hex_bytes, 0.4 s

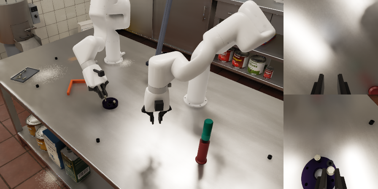R -200 789 1091, 45 70 -55, -77 0 -64, 13. L 63 731 838, 0 100 0, 99 0 12, 24. Camera 861, 0 59 81, 100 0 0

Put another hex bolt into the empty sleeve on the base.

81F7F4837800800800FFF800800800800800800BC5
